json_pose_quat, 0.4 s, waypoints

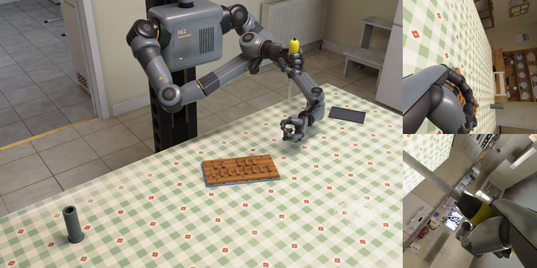R 635 90 378, 94 -34 -2, 34 94 0, 0, tips 38 58 105, 24 37 70, 6 36 70, -12 33 63. L 576 97 110, -26 -94 24, -80 35 50, 0, tips 18 -40 107, 24 -52 108, 6 -44 68, -13 -41 61. Base. Camera 1553 -824 950, -72 43 -55, 52 86 -2
{"right": {"position": [0.635, 0.090, 0.378], "rotation": [0.689, 0.122, 0.704, -0.119], "gripper": 0.000, "thumb": [0.038, 0.058, 0.105], "index": [0.024, 0.037, 0.070], "middle": [0.006, 0.036, 0.070], "ring": [-0.012, 0.033, 0.063]}, "left": {"position": [0.576, 0.097, 0.110], "rotation": [0.731, 0.490, -0.372, 0.294], "gripper": 0.000, "thumb": [0.018, -0.040, 0.107], "index": [0.024, -0.052, 0.108], "middle": [0.006, -0.044, 0.068], "ring": [-0.013, -0.041, 0.061]}, "base": [0.000, 0.000, 0.000]}

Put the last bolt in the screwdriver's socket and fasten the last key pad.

{"right": {"position": [0.642, 0.080, 0.323], "rotation": [0.688, 0.071, 0.722, -0.006], "thumb": [0.037, 0.062, 0.103], "index": [0.023, 0.044, 0.057], "middle": [0.009, 0.046, 0.058], "ring": [-0.011, 0.044, 0.054]}, "left": {"position": [0.576, 0.096, 0.110], "gripper": 0.001, "thumb": [0.018, -0.042, 0.106], "index": [0.024, -0.048, 0.106]}}
